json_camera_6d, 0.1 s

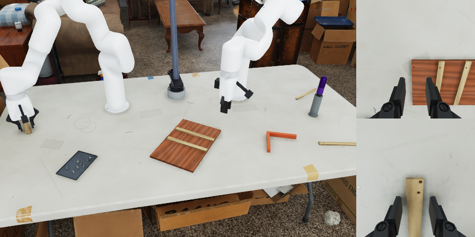R -714 28 1435, 0 83 56, -84 31 -45, 42. L 209 -56 1338, 0 83 56, -46 50 -73, 31. Camera 861, 0 -83 -56
{"right": {"position": [-0.714, 0.028, 1.435], "rotation": [0.544, 0.471, -0.695, -0.839, 0.307, -0.449], "gripper": 0.042}, "left": {"position": [0.209, -0.056, 1.338], "rotation": [0.886, 0.261, -0.383, -0.464, 0.496, -0.734], "gripper": 0.031}}

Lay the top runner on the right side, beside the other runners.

{"right": {"position": [-0.712, 0.032, 1.436], "rotation": [0.544, 0.471, -0.694, -0.839, 0.308, -0.449], "gripper": 0.002}, "left": {"position": [0.209, -0.056, 1.338], "rotation": [0.886, 0.260, -0.383, -0.463, 0.496, -0.735], "gripper": 0.031}}
